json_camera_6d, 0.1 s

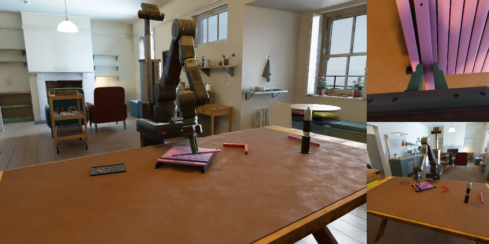R 52 128 1127, 17 98 12, 29 -17 94, 19. Base. Camera 415, -1 -98 -19
{"arm": {"position": [0.052, 0.128, 1.127], "rotation": [-0.943, 0.128, 0.308, 0.286, -0.170, 0.943], "gripper": 0.019}, "base": [0.000, 0.000, 0.000]}

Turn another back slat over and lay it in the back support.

{"arm": {"position": [0.048, 0.129, 1.128], "rotation": [-0.943, 0.128, 0.309, 0.286, -0.170, 0.943], "gripper": 0.000}, "base": [0.000, 0.000, 0.000]}
